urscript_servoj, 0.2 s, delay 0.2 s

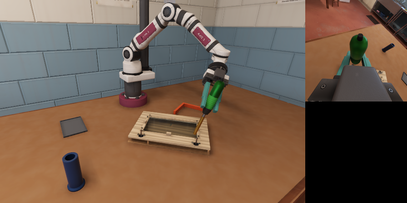R joints -24 44 85 -87 71 80, 543 25 190, 48 -67 -57, -65 -71 29, 31. Camera 873 -397 426, -78 48 -40, 52 86 2
servoj([-0.4118, 0.7750, 1.4872, -1.5182, 1.2414, 1.3902])
rq_move(155)

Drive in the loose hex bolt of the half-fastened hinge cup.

servoj([-0.3449, 0.8861, 1.1899, -1.3680, 1.5182, 1.3040])
rq_move(255)
